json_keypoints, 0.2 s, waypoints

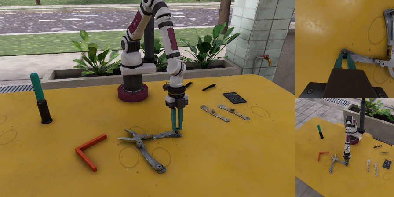R 380 140 36, 17 3 -99, 16 -99 0, 15. Camera 1041 -95 548, -87 15 -48, 17 99 0
{"arm": {"points": [360.1, 136.6, 154.2, 377.2, 157.9, 36.1, 382.9, 123.1, 35.9]}}

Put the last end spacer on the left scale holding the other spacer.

{"arm": {"points": [359.1, 138.6, 153.2, 376.6, 157.0, 35.0, 381.6, 127.9, 34.9]}}
